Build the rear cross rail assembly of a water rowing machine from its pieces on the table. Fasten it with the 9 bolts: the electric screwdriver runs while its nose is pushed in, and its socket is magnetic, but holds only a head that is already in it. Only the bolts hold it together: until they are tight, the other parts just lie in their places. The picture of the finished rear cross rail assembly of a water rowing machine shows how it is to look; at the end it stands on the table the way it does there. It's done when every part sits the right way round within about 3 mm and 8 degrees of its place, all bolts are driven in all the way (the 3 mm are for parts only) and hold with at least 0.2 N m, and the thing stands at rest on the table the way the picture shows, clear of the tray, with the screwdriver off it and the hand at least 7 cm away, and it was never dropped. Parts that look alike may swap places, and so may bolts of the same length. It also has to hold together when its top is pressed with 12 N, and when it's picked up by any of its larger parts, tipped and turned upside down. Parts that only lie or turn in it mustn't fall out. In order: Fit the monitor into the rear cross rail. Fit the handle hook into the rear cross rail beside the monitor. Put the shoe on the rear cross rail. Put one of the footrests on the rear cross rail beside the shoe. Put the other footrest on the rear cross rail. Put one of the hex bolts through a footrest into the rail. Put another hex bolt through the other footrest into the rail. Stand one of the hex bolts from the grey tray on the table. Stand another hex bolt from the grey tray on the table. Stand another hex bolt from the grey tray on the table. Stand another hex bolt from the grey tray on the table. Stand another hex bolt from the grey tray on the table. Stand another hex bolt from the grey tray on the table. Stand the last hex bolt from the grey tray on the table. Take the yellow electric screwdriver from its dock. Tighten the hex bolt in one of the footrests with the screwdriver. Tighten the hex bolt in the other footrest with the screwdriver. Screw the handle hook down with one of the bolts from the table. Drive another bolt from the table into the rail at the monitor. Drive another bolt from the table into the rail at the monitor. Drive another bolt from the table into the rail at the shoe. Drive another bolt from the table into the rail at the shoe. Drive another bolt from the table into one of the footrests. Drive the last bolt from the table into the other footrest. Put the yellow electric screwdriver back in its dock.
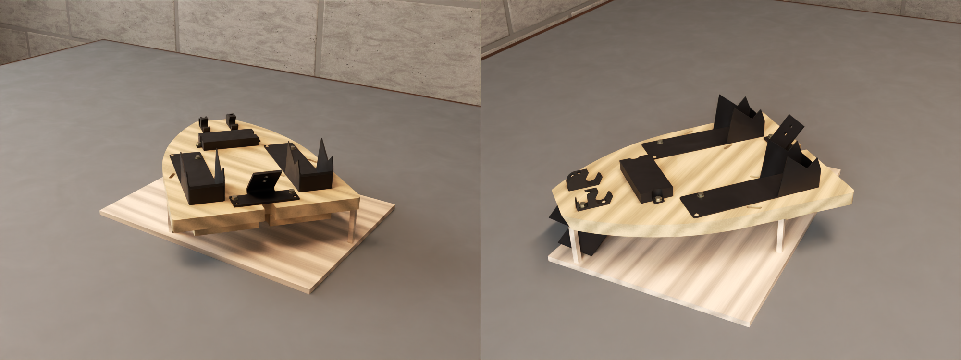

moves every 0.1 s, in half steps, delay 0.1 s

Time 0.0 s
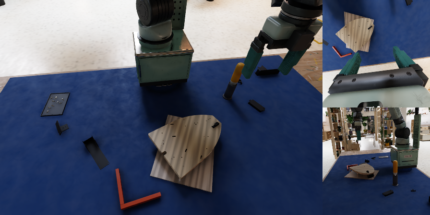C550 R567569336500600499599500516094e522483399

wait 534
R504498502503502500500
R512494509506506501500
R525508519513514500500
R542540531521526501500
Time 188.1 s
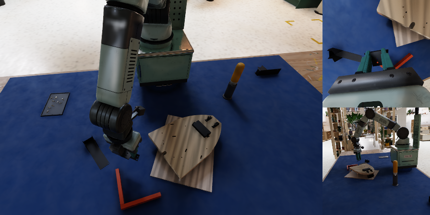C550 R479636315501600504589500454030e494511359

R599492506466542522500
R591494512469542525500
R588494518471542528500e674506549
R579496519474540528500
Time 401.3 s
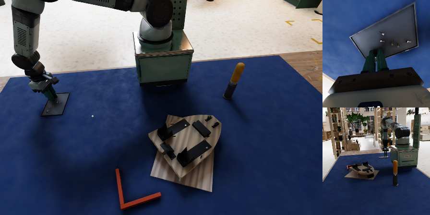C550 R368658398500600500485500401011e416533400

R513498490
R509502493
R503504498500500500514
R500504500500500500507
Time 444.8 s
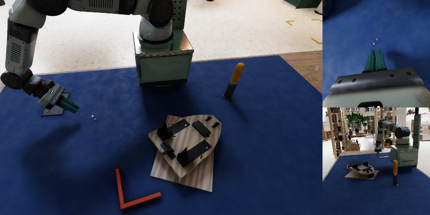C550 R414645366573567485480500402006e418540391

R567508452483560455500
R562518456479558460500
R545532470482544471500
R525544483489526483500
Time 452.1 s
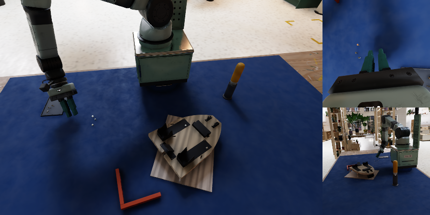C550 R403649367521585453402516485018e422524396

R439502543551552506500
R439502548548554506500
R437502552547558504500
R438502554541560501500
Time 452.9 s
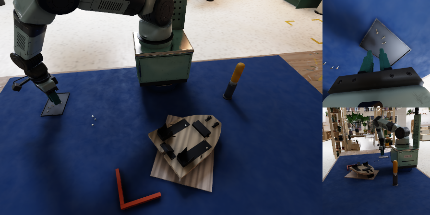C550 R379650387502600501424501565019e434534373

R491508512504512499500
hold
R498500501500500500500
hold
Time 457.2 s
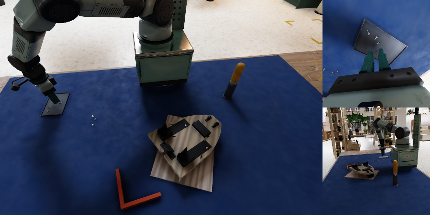C550 R378652388503600503428500570011e433537372

R500518500
R501518502
R501518502
R500516500
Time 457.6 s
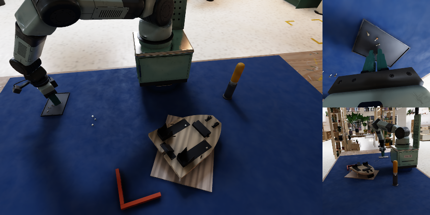C550 R378656388504600504429500570011e432540372

R500512500
R500508500500500500489
hold
hold
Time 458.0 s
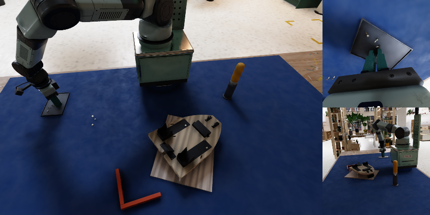C550 R378658388504600504429500570009e431541372

hold
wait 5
Re493492511
hold
hold
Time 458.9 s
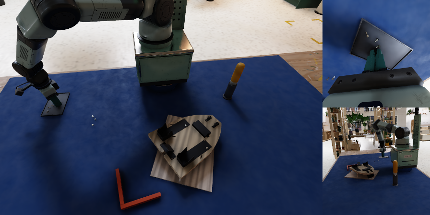C550 R378658388504600504429500570006e431540373

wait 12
R500498500
R502482499497496500500
R506464495496492501500
R522454485487474503500
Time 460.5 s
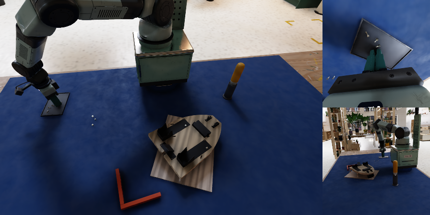C550 R378654388503600502427501568006e431537374

R543456477474454503500
R555466472463446501500
R558480470459444499500
R559488469453446499500
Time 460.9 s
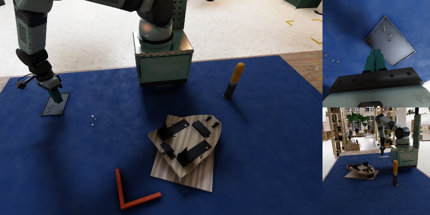C550 R389647382505598480407512536006e429521388

R559490471449448497500
R556492474448450495500
R557494475445452495500e455524576
R558496477442454495500
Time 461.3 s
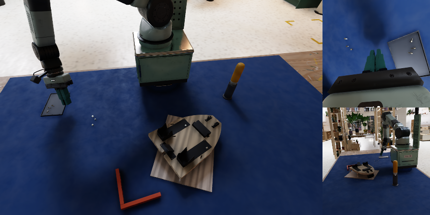C550 R400646377518587454402519498006e419520407

R558496483442454495500
R559498487444452493500
R558502490445452492500
R558510493448452492500
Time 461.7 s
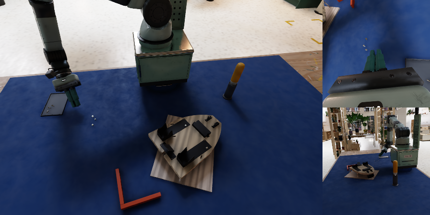C550 R412645374541562433410514458006e410532417

R556520497453452492500
R540532499467466493500
R520540502482482496500
R508530501493492498500
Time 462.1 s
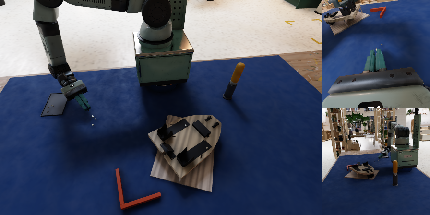C550 R422651373564539434428501431006e406550420

R503514500
hold
hold
hold
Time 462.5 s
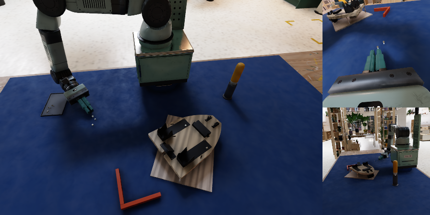C550 R422653373565538434429501430006e405552419

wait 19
R500502500
R500504500498500501500
R500506500
R500508500
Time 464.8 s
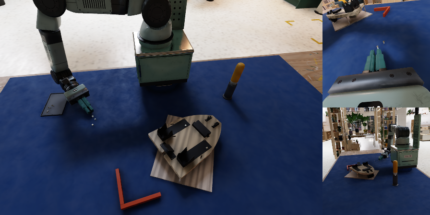C550 R422654373565538434429501430006e405553419

hold
hold
R500500500500502500500
hold
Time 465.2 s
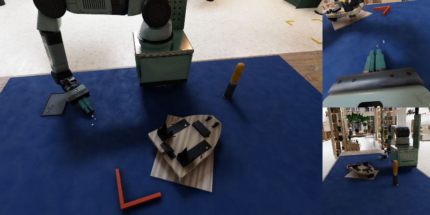C550 R422654373565538434428501430006e405553420

hold
hold
R500500500500500500514
R500500500500500500508
hold
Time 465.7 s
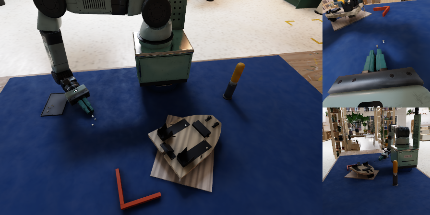C550 R422654373564538433428501431014e405553420

hold
hold
hold
hold
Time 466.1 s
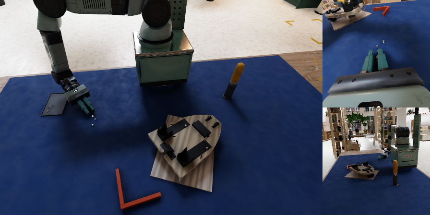C550 R422654373564538433428501431014e405553420

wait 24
R497494500500498500500
R496480501501494502500
R490470503506484508504
R476476509515464516500
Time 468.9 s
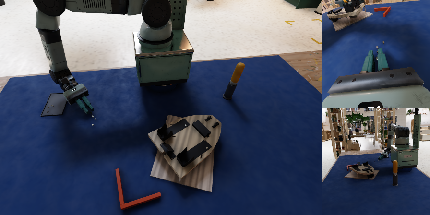C550 R421651374567541438432500427014e406549418

R463486514520448525500
R455496517520438532500
R452500517516438533500
R450500517513438536500
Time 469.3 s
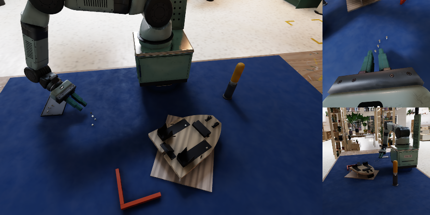C550 R412649377574562474467501406018e411544403

R448500518508436537500
R445502518503436539500
R442504517500438538500
R441502519494438538500
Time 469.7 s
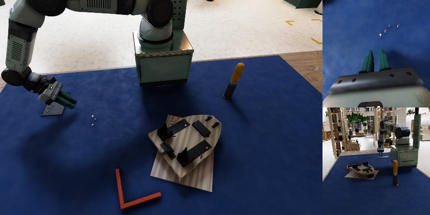C550 R400649381558581507512501401018e417540392

R440502517491436537505
R441502516487438536500
R440502514482438535500
R439502513478438533500
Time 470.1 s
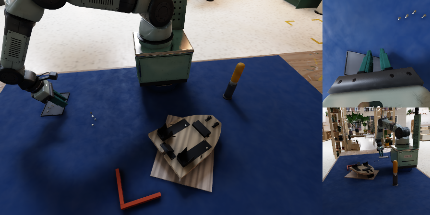C550 R385649384524595518560500420023e421532390

R440502511477438529500
R443504512473438524500
R447506511472444519500
R461510508477456516503
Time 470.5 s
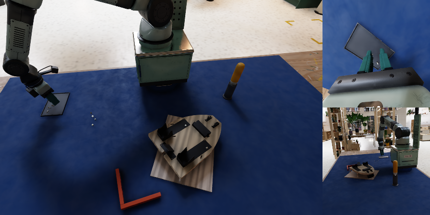C550 R374650386503600505588500452023e419527399

R478510505485472510500
R490506503492488503497
R498502501498498501500
hold
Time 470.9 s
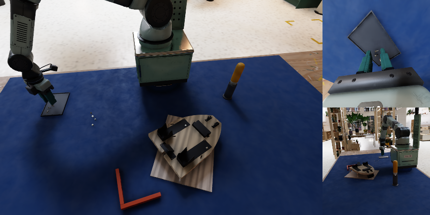C550 R372652387500600500592501460022e417527404

R500500500
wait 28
R500504500499500498496
R501510502
R502516503
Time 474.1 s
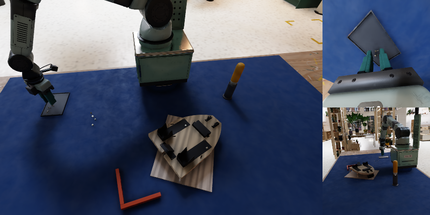C550 R372653387500600500592500460021e416527405

R501516502500500500507
R500518500
R500518500
R500516500
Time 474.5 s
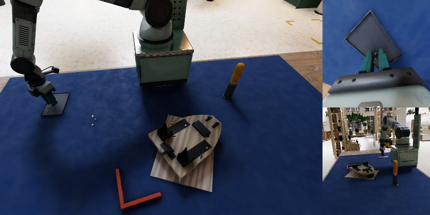C550 R372656387500600500592500460018e415530404

R498510501
R500508500498500501482
R500504500
hold
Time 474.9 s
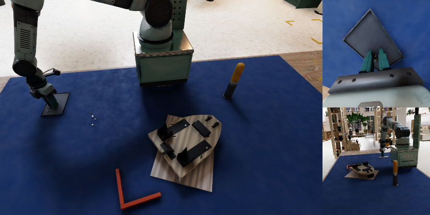C550 R372658387500600500592500460018e415531404

hold
hold
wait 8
R502498506
R506496513
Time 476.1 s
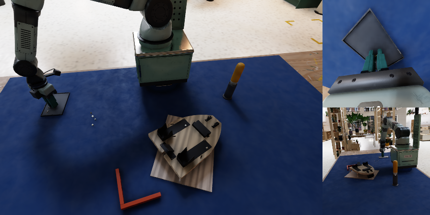C550 R372658387500600499592500460011e415531405

R504498512
R502502503502500499515
R500504500502500499507
R500502500
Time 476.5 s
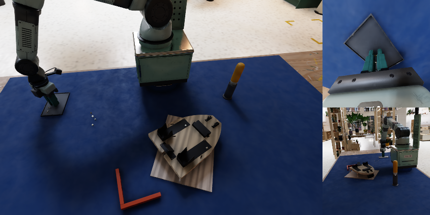C550 R373658389500600500592500460018e415531405

hold
hold
hold
hold
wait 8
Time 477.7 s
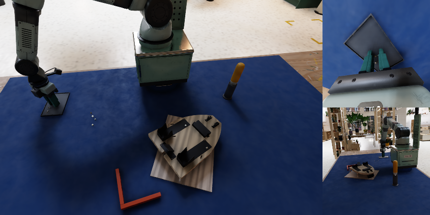C550 R373658389500600500592500460018e414531405

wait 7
R500490500500494500500
R497478500498486501500
R497478500497468500500
R497486500497446500500
R494492499498432501500
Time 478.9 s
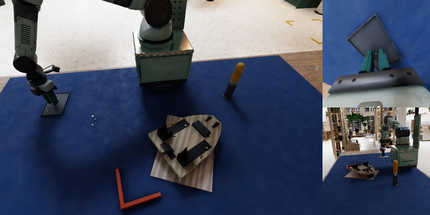C550 R372655389500600499597500476018e414528409

R494494499498426501503
R493496501497426500500
R494496502499426498497
R496494501499426498500
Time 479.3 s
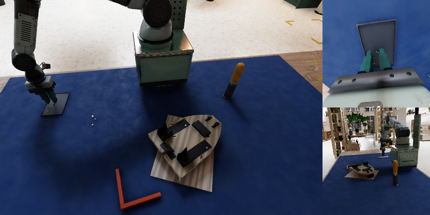C550 R371653389501600498593500536021e412529415

R494494499497426500500
R494496502496428498500
R496496501498428497500
R496498501499438498500
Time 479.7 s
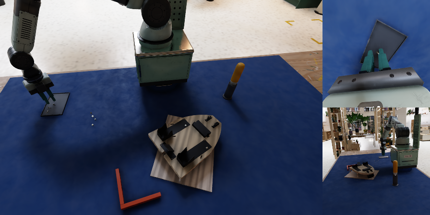C550 R370652389504600498561499579017e410531422

R496500501500452500500
R498500501500472500500
hold
hold
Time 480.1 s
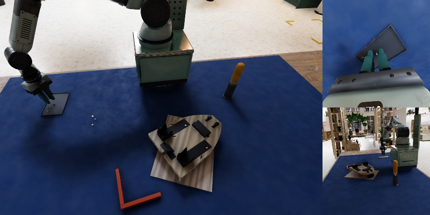C550 R370652389504600499541499591017e409533424

hold
hold
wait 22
R500502500500500500494
R499508498499500498500
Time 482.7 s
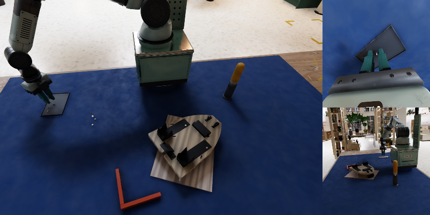C550 R370652389504600499541499591017e409533424

R499514498
R500516500
R500516500
R500514500
